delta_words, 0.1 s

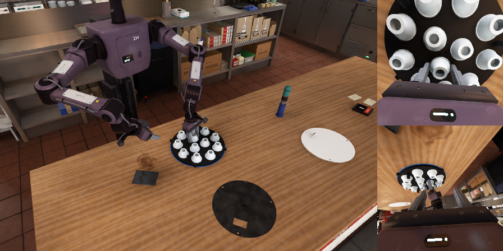R -174 742 840, 43 70 57, -70 -14 70, 70. L 29 894 971, 10 99 -8, -64 0 -77, 54. Base. Camera 928, 0 64 77, 100 0 0

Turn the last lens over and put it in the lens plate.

R right 0 tipaway 0 L down 5 near 1 close 10 B500500500
